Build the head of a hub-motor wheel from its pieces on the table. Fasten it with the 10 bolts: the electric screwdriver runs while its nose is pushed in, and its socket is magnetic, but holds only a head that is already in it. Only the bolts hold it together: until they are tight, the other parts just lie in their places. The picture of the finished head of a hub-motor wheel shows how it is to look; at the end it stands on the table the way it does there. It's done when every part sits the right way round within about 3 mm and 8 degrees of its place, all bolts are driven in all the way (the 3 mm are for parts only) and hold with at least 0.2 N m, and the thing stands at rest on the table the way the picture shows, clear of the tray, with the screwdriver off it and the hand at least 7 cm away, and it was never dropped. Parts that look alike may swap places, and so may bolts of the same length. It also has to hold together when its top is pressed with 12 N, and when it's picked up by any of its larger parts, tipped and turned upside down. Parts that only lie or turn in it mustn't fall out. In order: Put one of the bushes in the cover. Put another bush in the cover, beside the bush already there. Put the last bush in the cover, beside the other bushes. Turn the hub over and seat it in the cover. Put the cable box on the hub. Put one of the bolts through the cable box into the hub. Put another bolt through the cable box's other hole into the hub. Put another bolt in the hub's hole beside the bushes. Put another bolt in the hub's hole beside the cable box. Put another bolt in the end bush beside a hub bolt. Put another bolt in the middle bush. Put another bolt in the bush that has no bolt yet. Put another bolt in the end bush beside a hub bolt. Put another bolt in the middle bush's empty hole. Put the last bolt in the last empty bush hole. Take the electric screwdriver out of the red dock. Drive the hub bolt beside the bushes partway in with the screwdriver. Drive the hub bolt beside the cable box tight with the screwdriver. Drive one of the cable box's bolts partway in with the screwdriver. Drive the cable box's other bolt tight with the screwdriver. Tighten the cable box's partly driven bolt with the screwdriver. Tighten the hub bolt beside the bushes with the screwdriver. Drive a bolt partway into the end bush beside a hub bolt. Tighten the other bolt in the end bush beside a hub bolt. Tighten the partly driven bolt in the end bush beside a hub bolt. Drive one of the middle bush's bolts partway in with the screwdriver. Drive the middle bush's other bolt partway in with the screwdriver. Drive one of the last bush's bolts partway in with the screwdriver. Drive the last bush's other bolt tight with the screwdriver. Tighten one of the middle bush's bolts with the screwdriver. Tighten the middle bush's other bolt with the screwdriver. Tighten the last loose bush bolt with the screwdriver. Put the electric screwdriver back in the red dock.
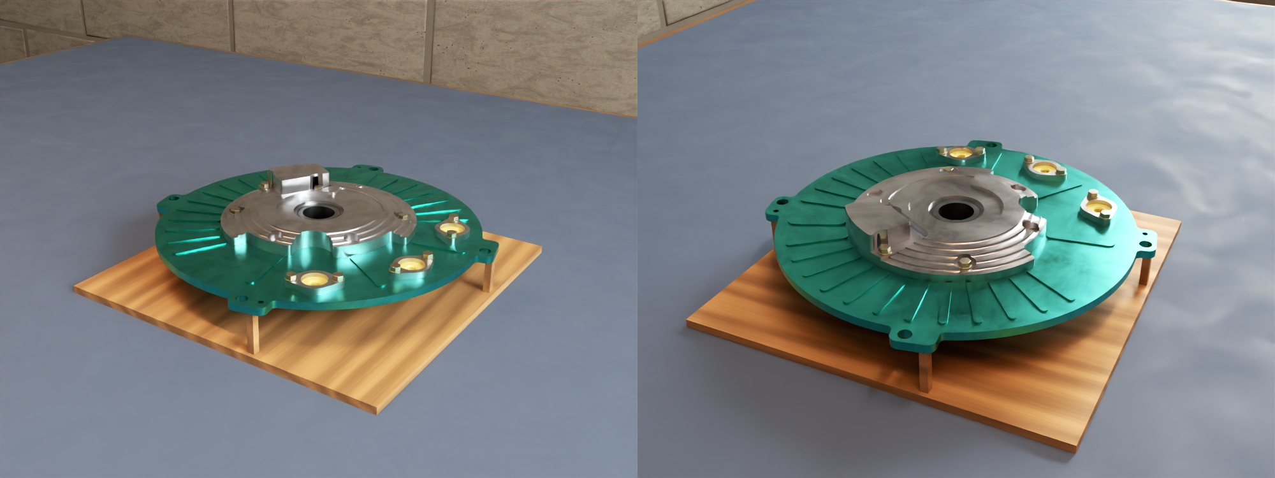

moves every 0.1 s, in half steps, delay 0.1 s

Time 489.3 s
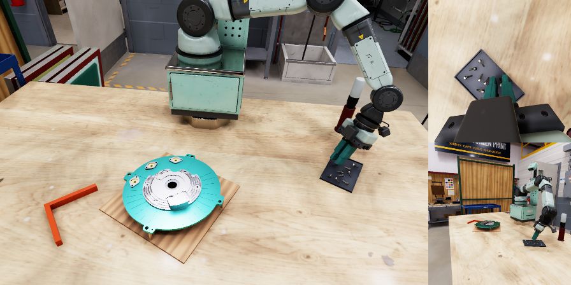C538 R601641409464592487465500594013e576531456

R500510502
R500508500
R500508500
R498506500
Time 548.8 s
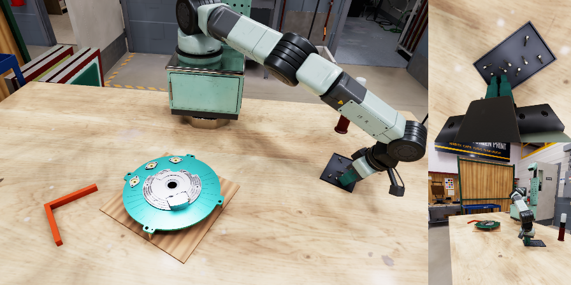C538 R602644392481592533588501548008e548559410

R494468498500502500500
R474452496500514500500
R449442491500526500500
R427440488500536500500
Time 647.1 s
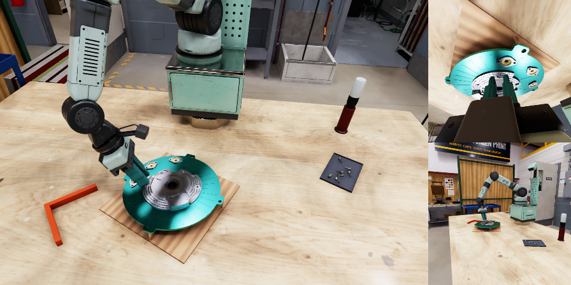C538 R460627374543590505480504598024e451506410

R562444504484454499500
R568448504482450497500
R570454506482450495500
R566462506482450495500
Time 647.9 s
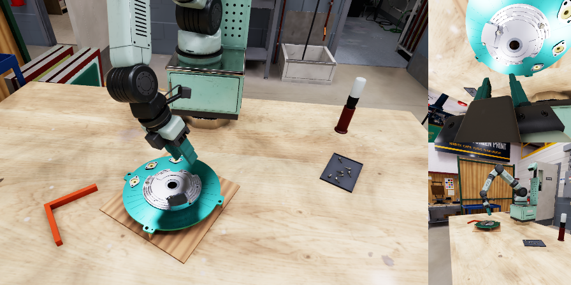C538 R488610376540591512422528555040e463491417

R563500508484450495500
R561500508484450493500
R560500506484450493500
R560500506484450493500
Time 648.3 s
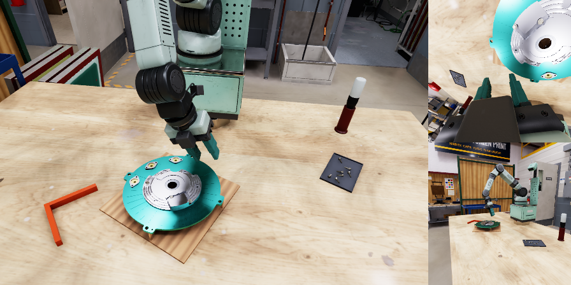C538 R501610378539591515409537518040e466490416

R560500506483450491500
R563500508483450491500
R563498508483452491500
R563498510483450491500
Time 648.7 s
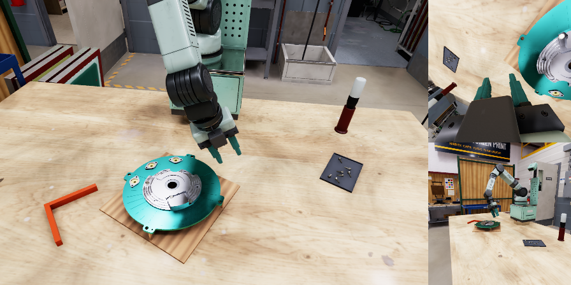C538 R515610380539590518412542478040e469492414

R563498512483450491500
R567500512483450491500
R565502512483450491500
R565502510483450489500
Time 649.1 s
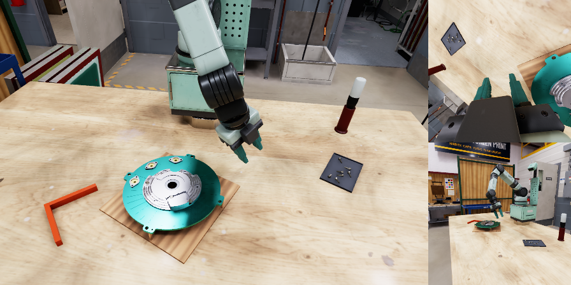C538 R529610382537590521431542442040e473494411

R567500510483452489500
R567500512485452489500
R567498512485450489500
R567500514483450489500
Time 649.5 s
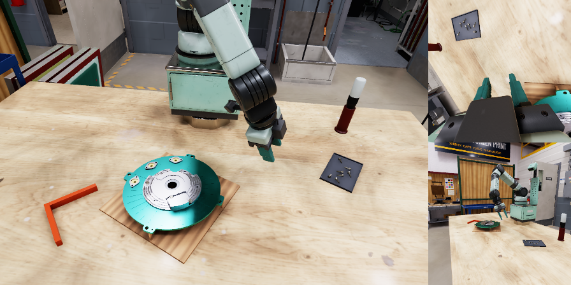C538 R543610384536590524461538416040e479497407

R567498514483450487500
R571500516485450487500
R575506518485450487500
R573514518485452487500
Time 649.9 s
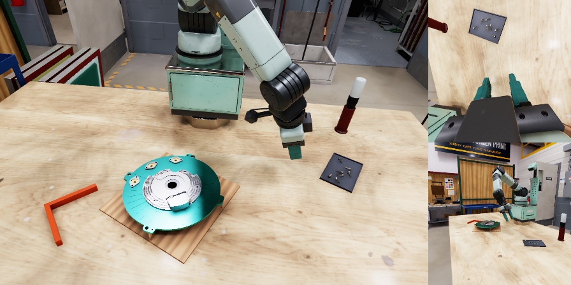C538 R558610387534590527500529404040e485502403

R577522519485450487500
R578536523487452487500
R578550525487452485500
R574556524487454485500
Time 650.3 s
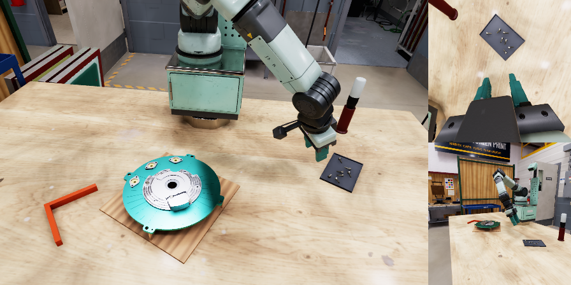C538 R575617392533589531538518409040e496511398

R570556526487458487500
R559550522489464489500
R551544519491470488500
R539540514495478490500
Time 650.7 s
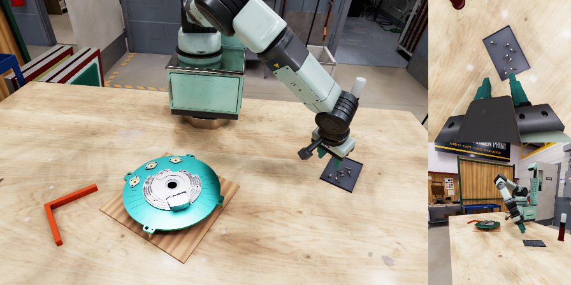C538 R589628397531589533565505424040e507524394

R529534508498484494500
R516528505498490496500
R506522502
R502514500
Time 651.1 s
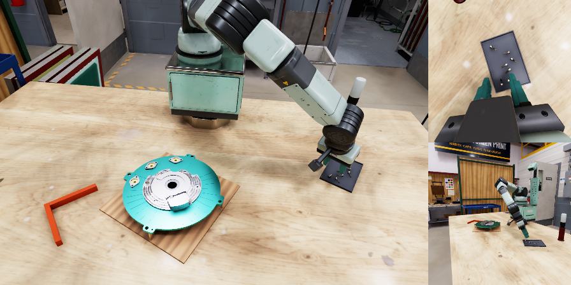C538 R594635398532588535573501432040e513534393

hold
R500502500
hold
hold
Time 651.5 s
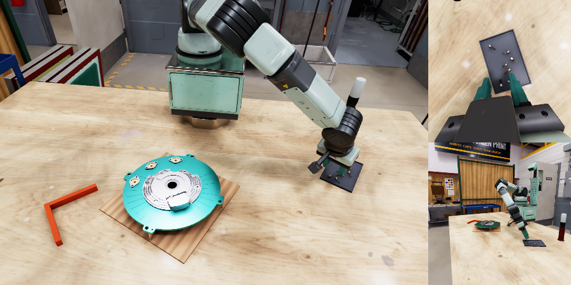C538 R595637398532588535573501431040e513535393

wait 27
R500500500500500498473
R500502498506500494500
R498504496513500489500
R498506496515500487500
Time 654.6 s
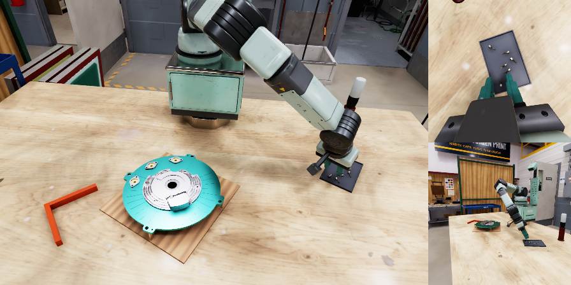C538 R595637398534586537573501431022e512536393

R498506498515500485500
R498506498515500485500
R498506498515500487500
R498506498513500487500
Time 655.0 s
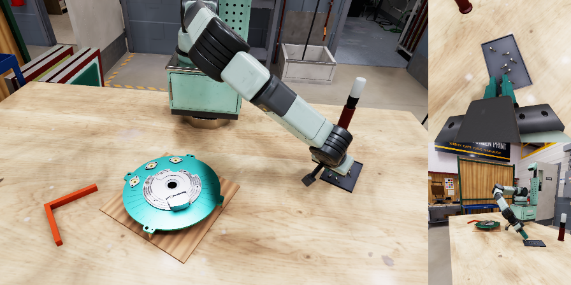C538 R594638398543577547573501431013e504547390

R498506498513500487500
R498506498515500485500
R498506498515500485500
R498506498515500487500
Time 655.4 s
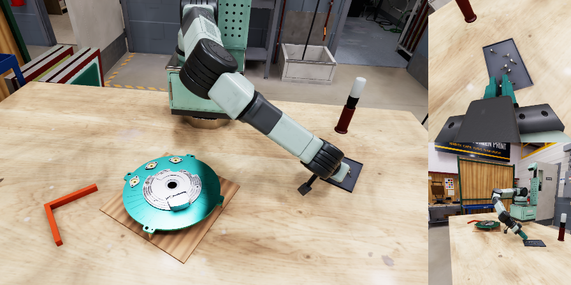C538 R594640397551567555573501432013e498557389

R498504498513500489500
R498506500508500492500
R500508500
R500506500
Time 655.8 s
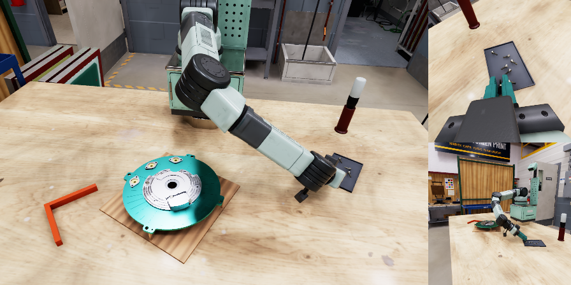C538 R593641397555558559573500432013e495566390

R500506500
R500506500
R500506500
R500506500
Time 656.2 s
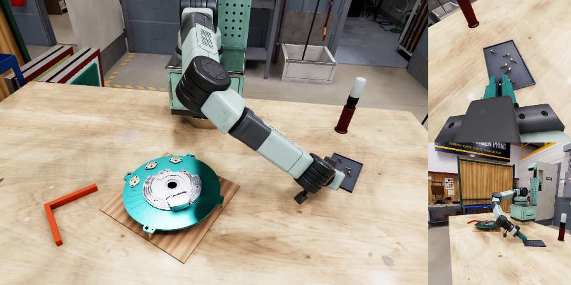C538 R593642397555558559573500432013e496567390

hold
R500504500
R500504500
R500500500
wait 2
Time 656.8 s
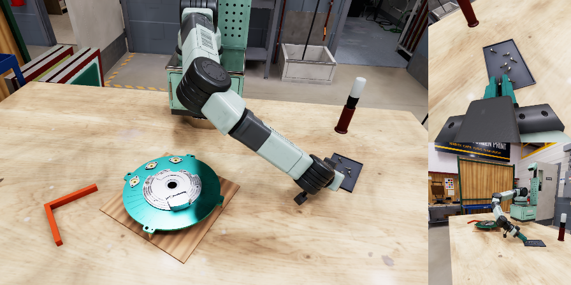C538 R593643397555558559573500432013e496568391

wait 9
R500500502
R502498504
R504498504
R504500504
R504500504
